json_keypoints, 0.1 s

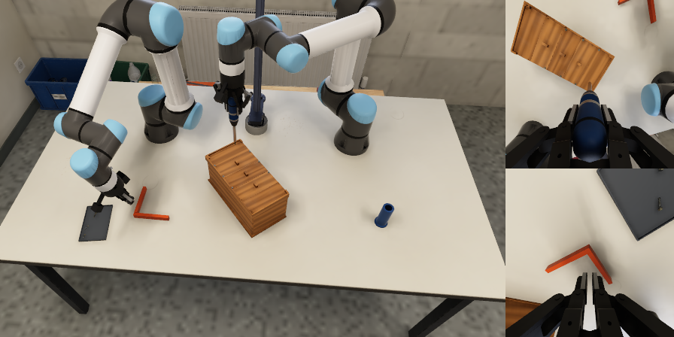R 502 -417 112, -21 14 -97, -52 -85 -1, 7. L 270 -61 361, 2 0 -100, -37 -93 0, 34. Camera 1195 72 1197, -62 -5 -78, -8 100 0
{"right": {"points": [526.6, -434.0, 228.3, 508.8, -405.4, 112.3, 494.7, -428.6, 112.0]}, "left": {"points": [268.3, -60.3, 481.1, 260.3, -85.7, 361.1, 280.4, -36.0, 361.2]}}

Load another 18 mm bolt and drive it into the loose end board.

{"right": {"points": [517.1, -455.6, 218.8, 511.3, -435.8, 99.7, 498.9, -461.5, 99.5]}, "left": {"points": [247.0, -52.2, 479.1, 240.4, -73.0, 359.1, 257.0, -32.1, 359.2]}}
